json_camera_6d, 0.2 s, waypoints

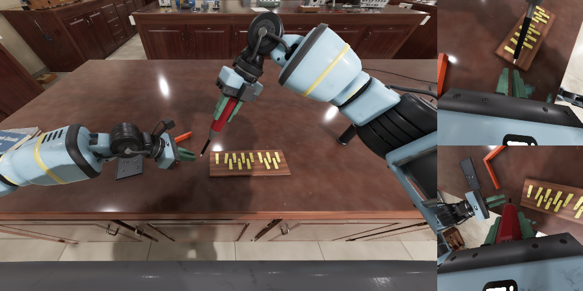R 13 -86 436, -43 70 57, 82 4 57, 33. L -97 39 526, 66 25 71, 37 71 -60, 9. Base. Head 0 50. Camera 509, 0 -64 -77
{"right": {"position": [0.013, -0.086, 0.436], "rotation": [-0.380, -0.711, 0.592, 0.819, 0.039, 0.573], "gripper": 0.033}, "left": {"position": [-0.097, 0.039, 0.526], "rotation": [0.654, -0.658, -0.374, 0.375, 0.711, -0.596], "gripper": 0.009}, "base": [0.000, 0.000, 0.000], "head": [-0.002, 0.873]}

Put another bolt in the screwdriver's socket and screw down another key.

{"right": {"position": [0.050, -0.083, 0.435], "rotation": [-0.380, -0.708, 0.595, 0.887, -0.096, 0.452], "gripper": 0.000}, "left": {"position": [-0.057, 0.042, 0.531], "rotation": [0.656, -0.657, -0.371, 0.377, 0.711, -0.594], "gripper": 0.010}, "base": [0.000, 0.000, 0.000], "head": [-0.003, 0.873]}
